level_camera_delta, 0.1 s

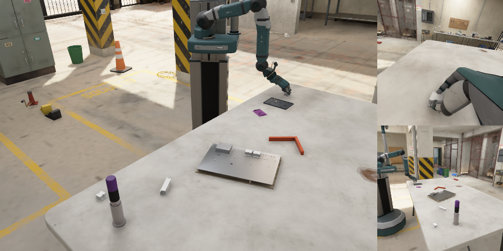R 584 795 1850, 46 85 26, 48 0 -88, 7, tips 15 30 124, 15 61 125, 6 44 65. Base. Camera 815, -2 48 88, 100 4 0

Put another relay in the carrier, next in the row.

R500490499500500500493t501506498i501493498m500501500 B500500500
